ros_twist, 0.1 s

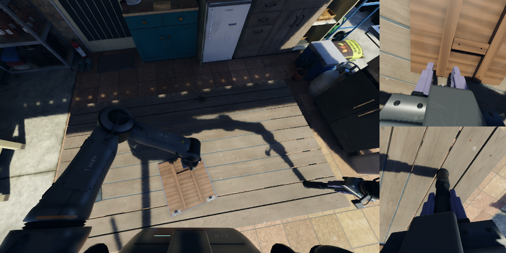R 165 -746 166, 1 0 -100, -66 -75 0, 29. L 290 -2 86, 0 1 -100, -34 94 0, 38. Base. Head 0 69. Camera 216 0 885, 36 0 -93, 0 -100 0

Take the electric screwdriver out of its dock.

right_twist: {linear: {x: 0.000, y: -0.002, z: 0.003}, angular: {x: 0.00, y: 0.00, z: 0.00}}
right_gripper: {position: 0.000}
left_twist: {linear: {x: 0.000, y: 0.000, z: 0.000}, angular: {x: 0.00, y: 0.00, z: 0.00}}
left_gripper: {position: 0.038}
cmd_vel: {linear: {x: 0.000, y: 0.000}, angular: {z: 0.00}}
head: {pan: 0.00, tilt: 0.00}
